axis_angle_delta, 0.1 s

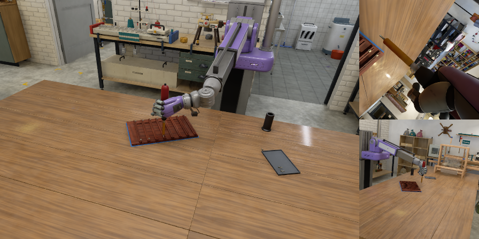R 782 -290 174, -20 -97 -9, 96 -18 -19, 0, tips 36 64 103, 20 31 74, 5 29 74, -8 26 68, -20 28 66. Base. Camera 1623 38 663, -83 -20 -52, -27 96 5

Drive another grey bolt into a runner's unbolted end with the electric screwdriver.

position: -1.6 -2.6 -1.0; rotation: 0.14 -0.06 -0.99 3.0; thumb: -0.1 0.1 -0.1; index: 0.1 -0.1 -0.3; middle: 0.0 0.0 0.0; ring: 0.0 0.0 -0.1; little: 0.2 0.1 -1.4
base: 0.0 0.0 0.0
